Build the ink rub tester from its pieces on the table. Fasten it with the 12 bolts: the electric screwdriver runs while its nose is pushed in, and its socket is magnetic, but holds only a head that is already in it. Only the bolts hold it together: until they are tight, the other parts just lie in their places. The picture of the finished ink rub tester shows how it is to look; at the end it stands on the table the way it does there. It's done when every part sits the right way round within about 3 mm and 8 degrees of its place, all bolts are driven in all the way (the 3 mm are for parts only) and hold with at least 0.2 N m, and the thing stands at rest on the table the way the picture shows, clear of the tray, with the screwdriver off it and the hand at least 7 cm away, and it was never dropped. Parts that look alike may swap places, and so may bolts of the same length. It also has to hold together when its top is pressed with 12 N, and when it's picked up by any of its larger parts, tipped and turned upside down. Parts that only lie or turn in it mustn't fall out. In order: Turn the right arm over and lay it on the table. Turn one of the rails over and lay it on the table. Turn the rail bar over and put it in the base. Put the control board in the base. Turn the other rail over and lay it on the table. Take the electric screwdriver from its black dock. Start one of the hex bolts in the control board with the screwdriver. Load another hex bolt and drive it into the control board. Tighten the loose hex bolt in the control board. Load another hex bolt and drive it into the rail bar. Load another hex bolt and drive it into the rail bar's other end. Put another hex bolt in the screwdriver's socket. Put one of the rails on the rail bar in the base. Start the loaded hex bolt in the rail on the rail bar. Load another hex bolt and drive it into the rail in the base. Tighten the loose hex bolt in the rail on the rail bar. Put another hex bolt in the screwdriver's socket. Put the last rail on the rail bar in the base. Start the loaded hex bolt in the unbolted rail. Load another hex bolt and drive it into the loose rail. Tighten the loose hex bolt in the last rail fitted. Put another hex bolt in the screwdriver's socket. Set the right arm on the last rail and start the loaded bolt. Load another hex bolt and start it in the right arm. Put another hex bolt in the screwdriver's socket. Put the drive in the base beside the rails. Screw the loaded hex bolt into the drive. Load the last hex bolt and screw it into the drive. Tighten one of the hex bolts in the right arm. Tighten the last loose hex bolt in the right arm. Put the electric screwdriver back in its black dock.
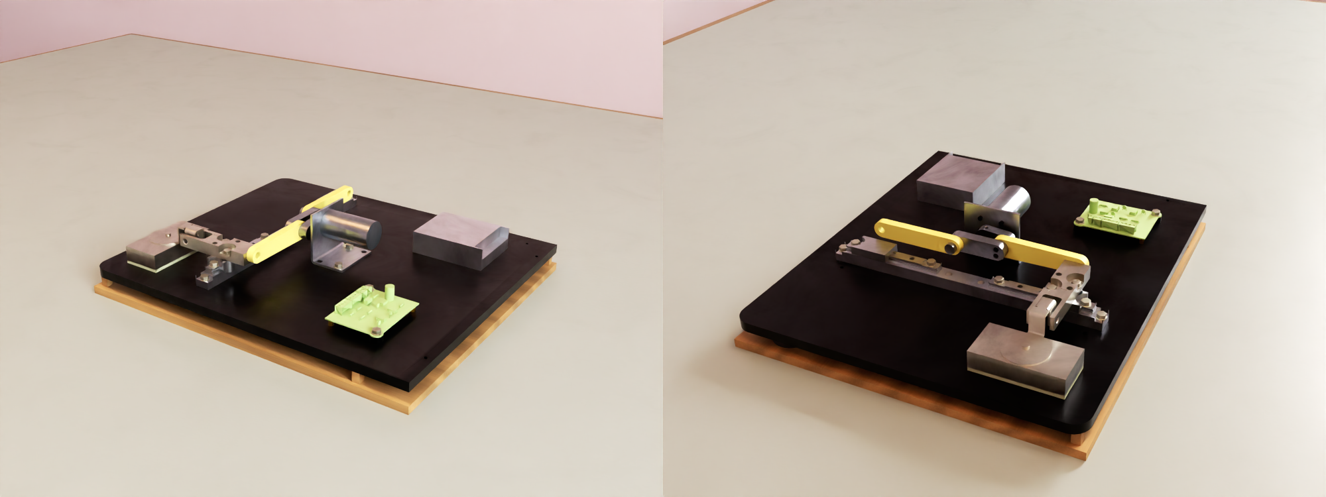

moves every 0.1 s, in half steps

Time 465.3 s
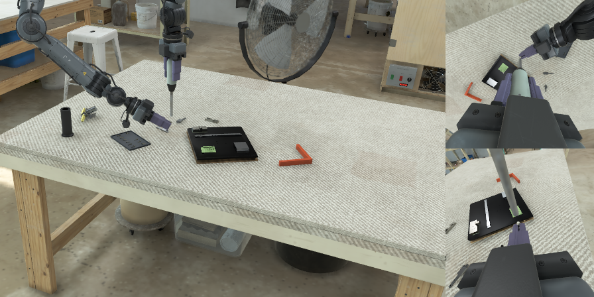C527 R464696674589546496495501400002e342612678 L461648677499600497429502571035e494543731

R501464496
R503476497
R503486500500498500500
hold
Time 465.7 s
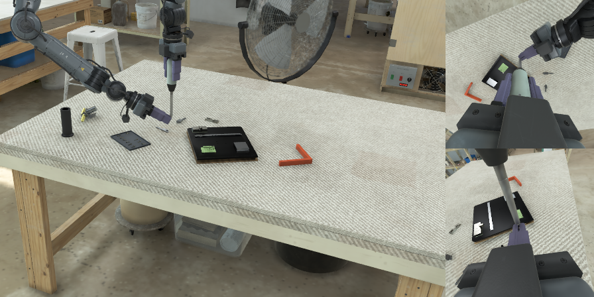C527 R464691674588547498497501400002e339610675 L461647677499600497429502571035e494543731

R500496500
hold
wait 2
R501496499
R501496499500498497500
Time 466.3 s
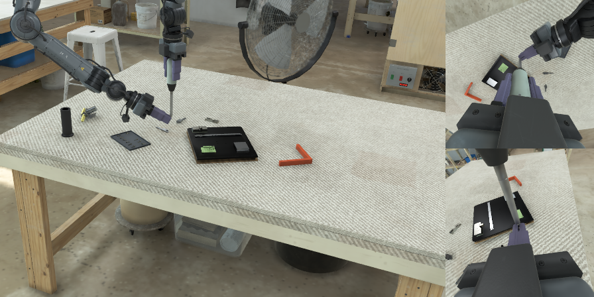C527 R464691674588547498497501400002e339610675 L461647677499600497429501571035e494543731

R500494497500490497500
R500494500500486500500
R501494499500502500500
R501496501500518497500
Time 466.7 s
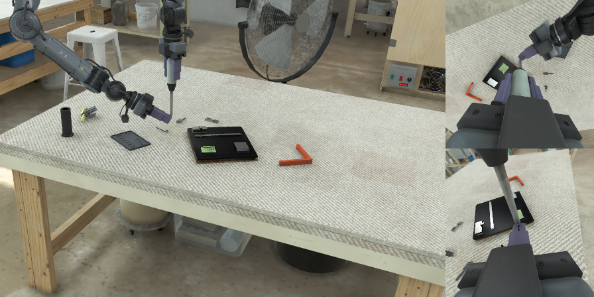C527 R464690674588547499499501400002e339609673 L461647676499600497429501571035e495543732

R499498504500524497500
R500496500500520500500
R501494499500504500500
R501494499500490497500
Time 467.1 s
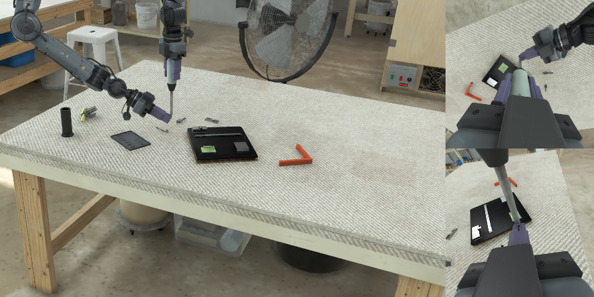C527 R464690674588547492490501400002e338611678 L461647677499600497429502571035e494543731

hold
hold
hold
hold
hold
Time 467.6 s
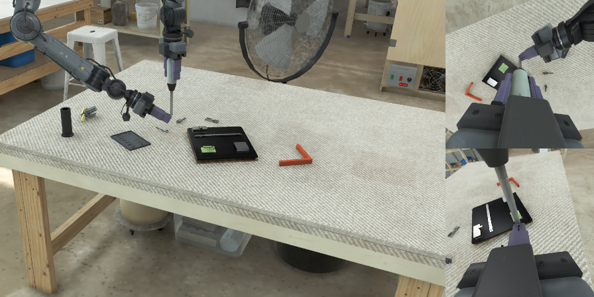C527 R464690674588546494493501400002e338611676 L461647676499600497429502571035e494543732

hold
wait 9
R500500500
R500506500
R500506500
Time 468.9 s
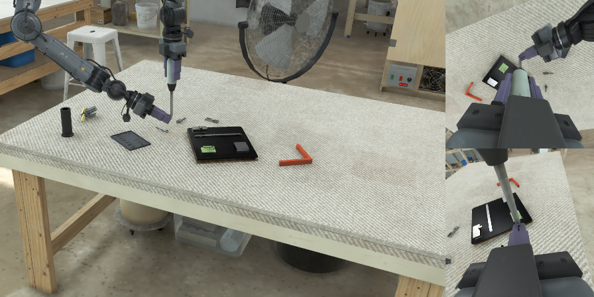C527 R464691674589546494493501400002e339611677 L461647677499600497429502571035e494543732

hold
R499500501
hold
R500498497
R503498497
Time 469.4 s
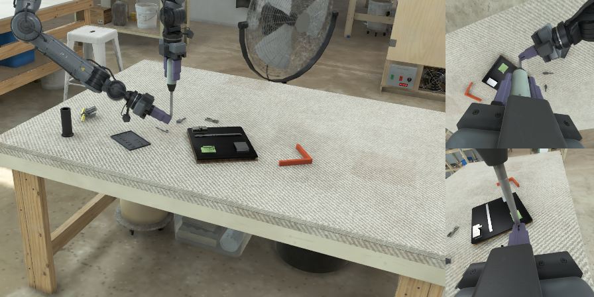C527 R464691674589546494493501400002e339611677 L461647677499600497429502571035e494543731

hold
R501498501
R499496501500496500500
R500496500500486500500
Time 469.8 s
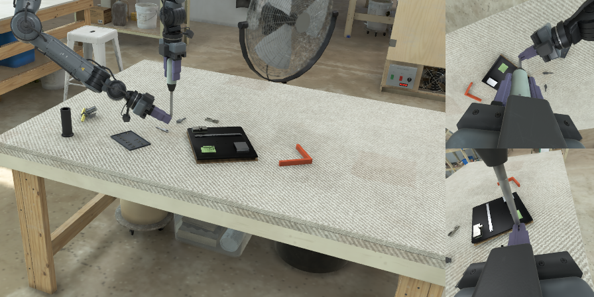C527 R464691674589546496495501400002e339611676 L461647677499600497429501571035e494543731

R501494499
R501494499499504499500
R497496503500520497500
R497498503501524499500e493512529
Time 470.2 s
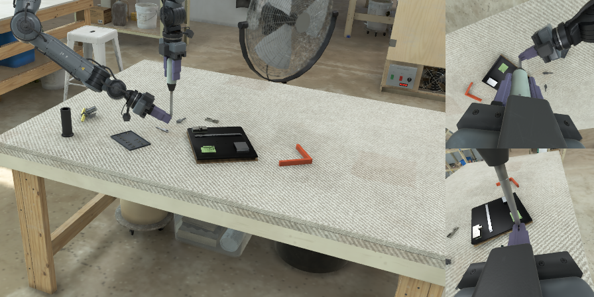C527 R464690674588546491490501401002e339611677 L461647677499600497429501571035e494543731

R499496501500518500500
R500498497500502500500
R500498497499490499500
hold
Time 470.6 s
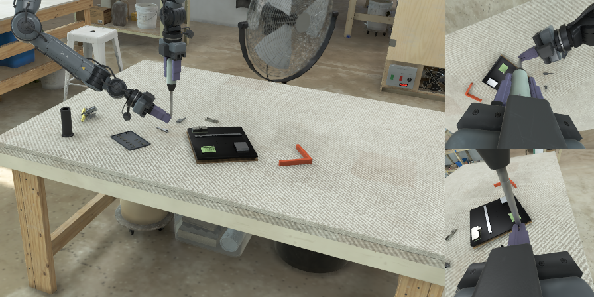C527 R464690674588546491489500401002e338611678 L461647676499600496429502571035e495543732

hold
R501498501
hold
hold
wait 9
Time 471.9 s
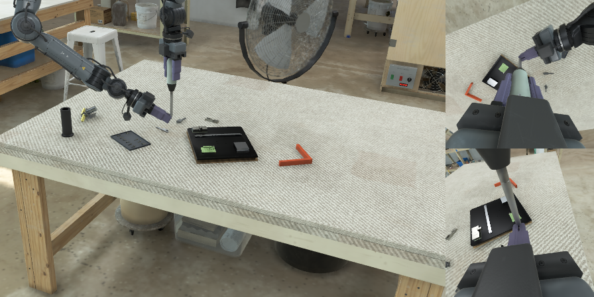C527 R464690674588546491489500401002e339611678 L461647677499600496429502571035e494543732

L500500500500492500500
L500500500500478500500
L500500500500468500500
R500498500501498499500 L499498501500464500500
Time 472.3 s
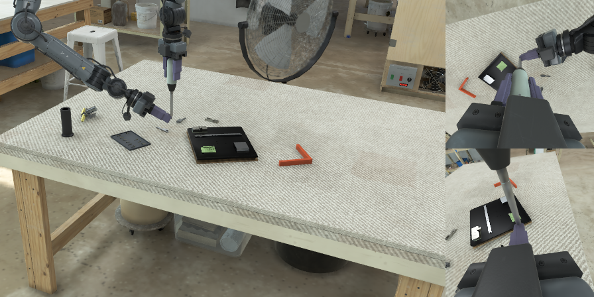C527 R464690674588546490489500401000e339611678 L461647676500600496420502560035e495544732

L499498501501464501500
L499500501500464503500
L499500501501472501500
L499500501501486501500
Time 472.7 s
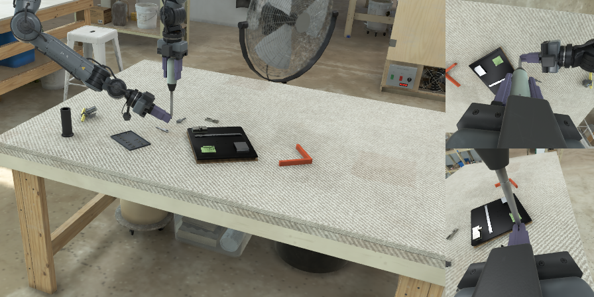C527 R464690674588546491490501401002e338611677 L460647676501600496407502538035e495547733

hold
hold
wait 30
R501500499500500500514
R501500499500500500509
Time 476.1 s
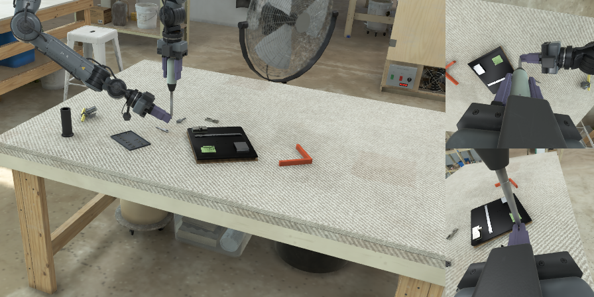C527 R464690674588546491490501401002e338611677 L460647676501600496407502536035e495547733

hold
R500500500
hold
R493506502
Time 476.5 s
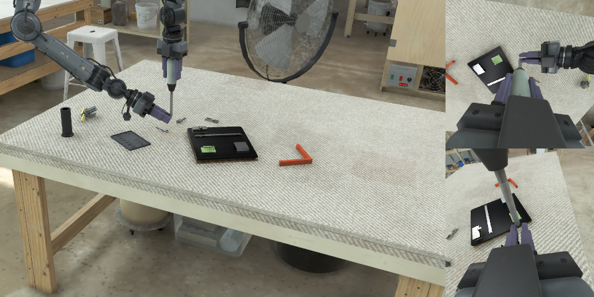C527 R464690674588546491490501401011e339611677 L460647676500600497407501536035e495547733

R482512500
R468518503506504503500
R461522511512508505500
R463524518523514507500 L508502500499504499500
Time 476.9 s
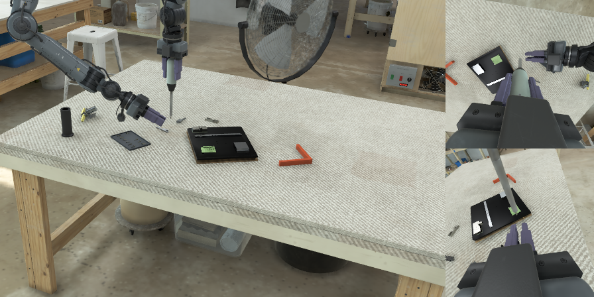C527 R457695676587549491485507401011e335611679 L460647676500600497407501537035e495547733

R469524523537522512500 L517506499499508499500
R473522527546526515500 L534516498500514500500e504496504
R476520530546526515500 L552528496500520500500
R476522530546528515500e485506516 L572536495500526500500
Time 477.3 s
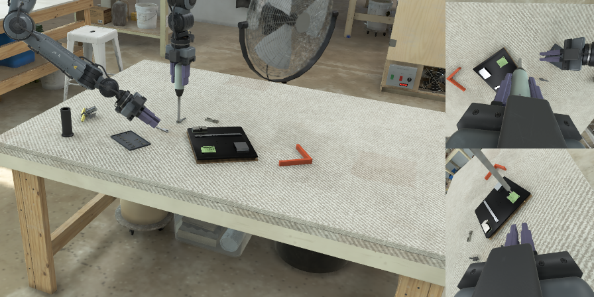C527 R450700682579560493465536414011e330612684 L469653676500600497412501548035e496547734

R475524528548528516500 L582542496500530500500
R473524527546528515500 L583542491499532499500
R472522528545530516500 L580540489499532499500
R470522530542532516500 L562542494500526500500
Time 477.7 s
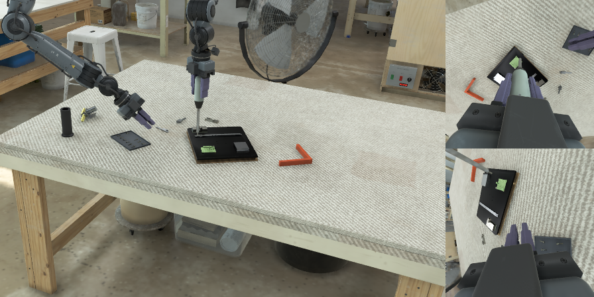C527 R444705689570571499442557442011e328613688 L487663675499600497426501567035e496551735

R473520527540534515505 L541544499500516500500
R472518526539536516500 L520538502
R471516523536536517504 L506528503499502499500
R471514523535538518500 L501514501
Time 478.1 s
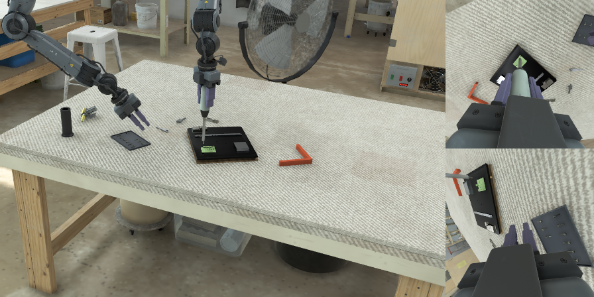C527 R437709696561579502423560478016e325615696 L491670675499600496430502571035e493556734

R469514523534540520500
R466514520531540520500e492502533 L500500500
R465514517529542521504
R467514516528544523500
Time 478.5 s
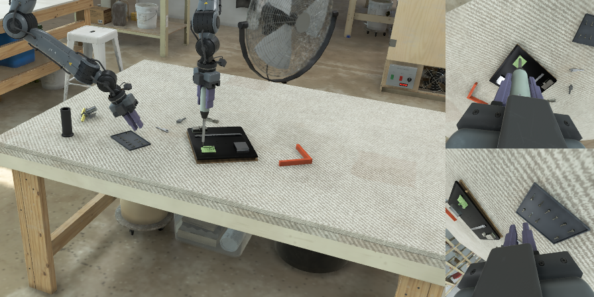C527 R429712700549587505414548518015e323615704 L491671675499600496430502571035e493557734

R467512519527544521506 L501496499
R467512519525544523500
R464514516527544524500
R467512519528544523500e509502541
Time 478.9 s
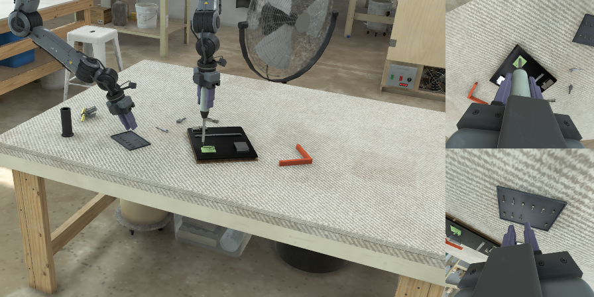C527 R422715705536593509420525555021e324616714 L491671675499600496430502571035e493557734

R467512519527544524503
R471510517524540521500
R475510515521534519500
R479508511515526513500
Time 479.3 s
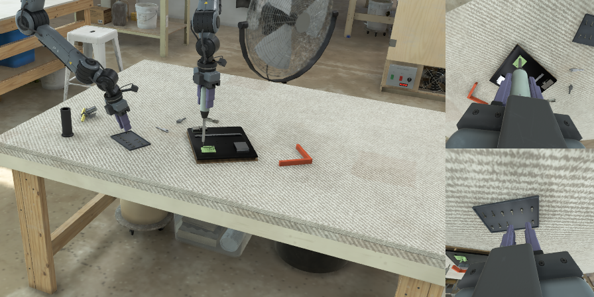C527 R415717709525595517438503578024e327616723 L491671675499600496430502571035e493557734

R488504505509516508500
R493502502504506504500
R500500500501502501500
hold
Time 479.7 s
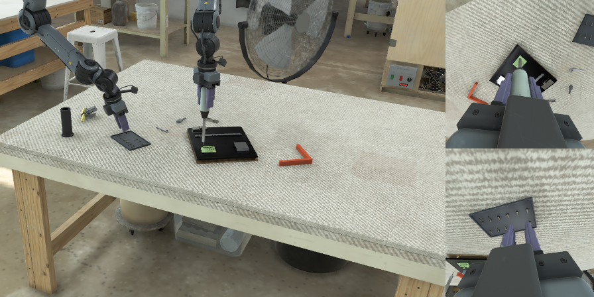C527 R414717709523596518442498581024e328616726 L491671675499600496430502571035e493557734

hold
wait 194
R500502500500500500494 L500500500
R500510500500498500500 L501508501
R500518500500496500485 L503518500
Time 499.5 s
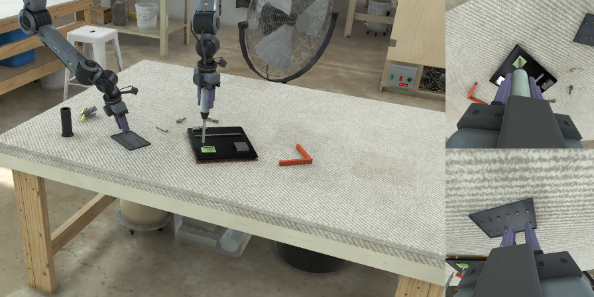C527 R414719709523596519441499581024e329616725 L491672676499600496430502571035e493558734

R500528500500496500500 L503524500
R497530500500496500500 L500526500
R499524499500496500500 L500520500
R499514499 L500510500
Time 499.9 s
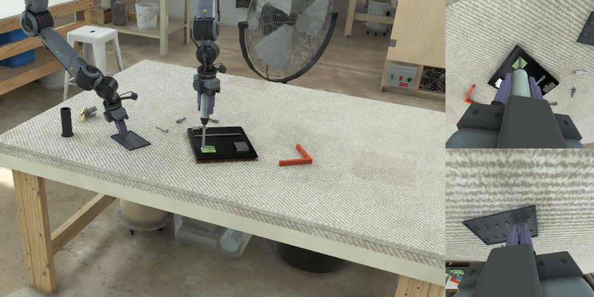C527 R414724709522596519439498579007e331617723 L491678675499600496430502571035e490562733

R500506500
hold
R500500500 L501498499
hold
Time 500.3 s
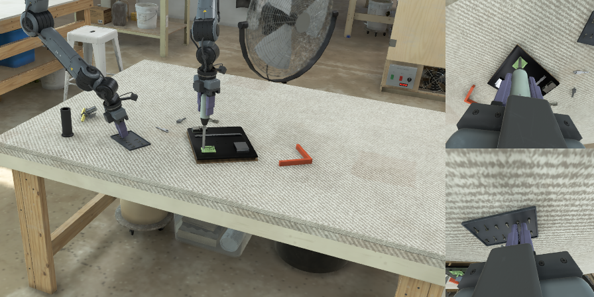C527 R414725709522596519439498579007e332617723 L491678675499600496430502571035e490562733

hold
hold
L500498500
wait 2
R501502499 L500500500
R503506500 L499500499
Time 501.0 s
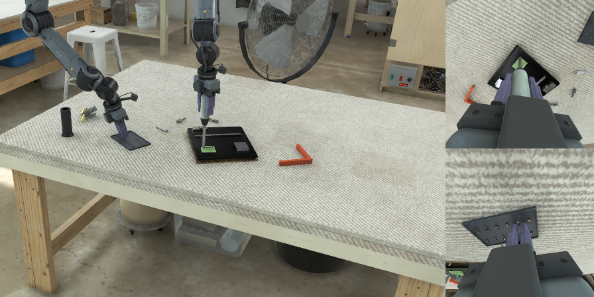C527 R414725709522596519439498579007e332617723 L491678676499600496430502571035e490563733

R503506500 L499502499e494496495
R503506500e502502491 L500502500
R501506499 L500504500
R499506499 L503506500
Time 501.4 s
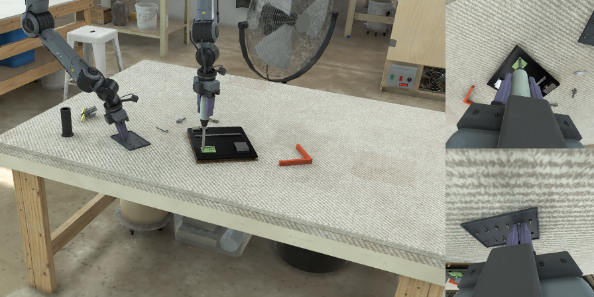C527 R414726709522596519438498579007e333618721 L491679676499600496430502571035e489563733

R499506501
hold
R499506501500500500493
hold
hold
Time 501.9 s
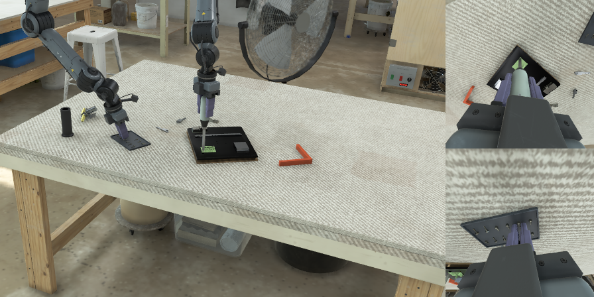C527 R414726709522596519438498579004e333617721 L491680675499600496430502571035e488563733

L500498500
hold
hold
hold
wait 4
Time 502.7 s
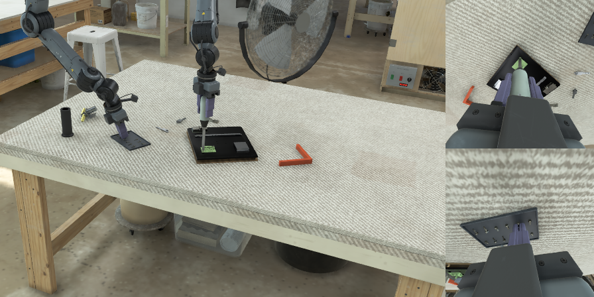C527 R414726709522596519438498579002e332617722 L491680675499600496430502571035e488563733

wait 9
L501500499
L501502499
L500502500
L500502500
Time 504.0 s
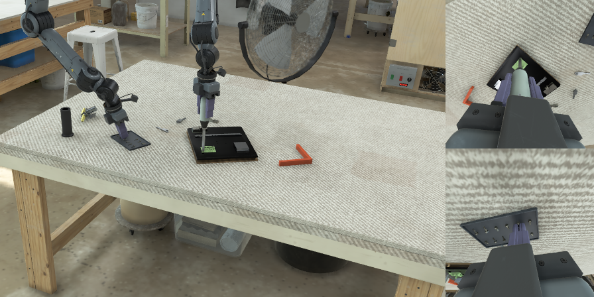C527 R414726709522596519438498579002e332617722 L491680675499600496430502571035e488564732

L501502499
hold
hold
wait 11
L500502500
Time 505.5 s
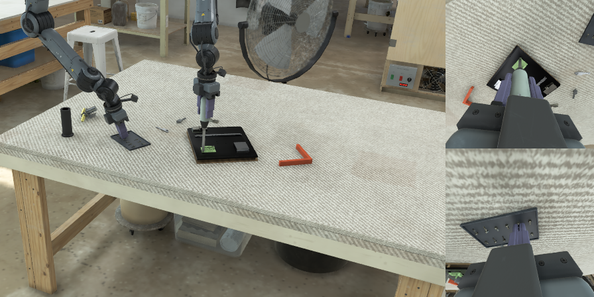C527 R414726709522596519438498579002e332617722 L491681675499600496430502571035e487564732

L500506500
hold
L500506500
L501506501
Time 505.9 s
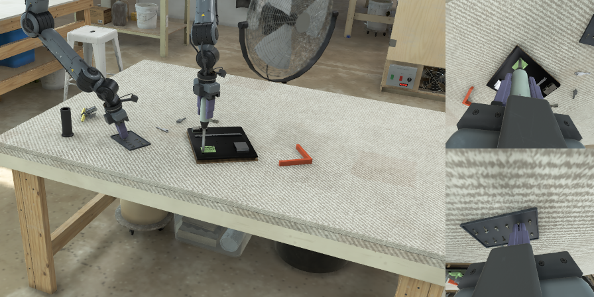C527 R414726709522596519438498579002e332617722 L491681675499600497430501571035e487565732

L500508503
hold
hold
L500504500
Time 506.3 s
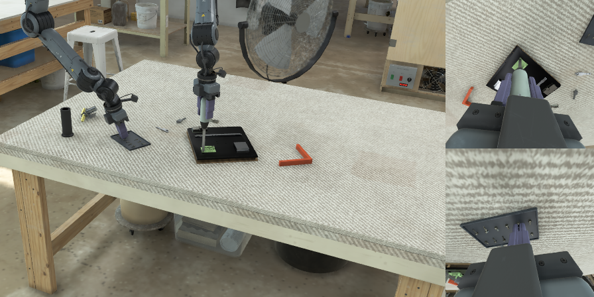C527 R414726709522596519438498579002e332617722 L491681675499600496430502571035e487565732

L499506499
hold
L500506500
hold
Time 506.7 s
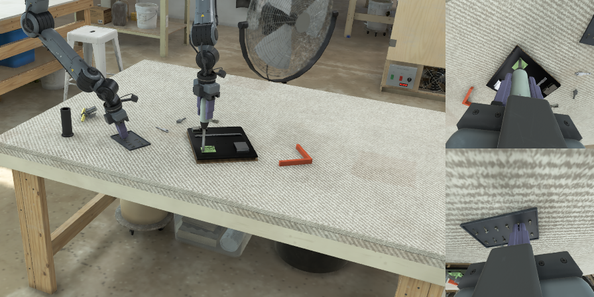C527 R414726709522596519438498579002e332617722 L491681675499600497430502571035e486565732

L500506500
hold
L500506500
hold
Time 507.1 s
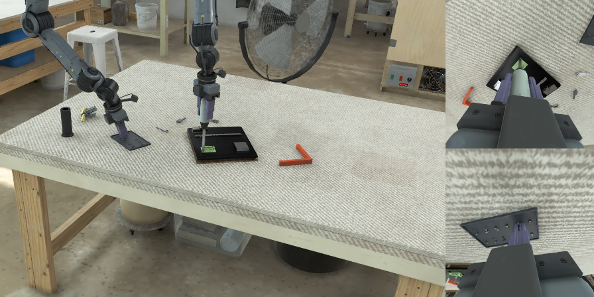C527 R414726709522596519438498579002e332617722 L491682675499600497430501571035e486565732

hold
L500506500
hold
hold
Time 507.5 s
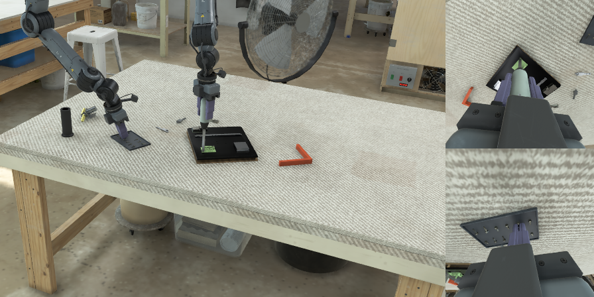C527 R414726709522596519438498579002e332617722 L491682675499600497430501571035e486565732

hold
hold
hold
hold
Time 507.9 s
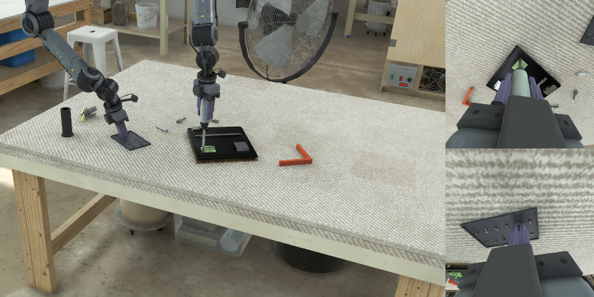C527 R414726709522596519438498579002e332617722 L491682675499600497430501571035e486565732

hold
hold
hold
hold
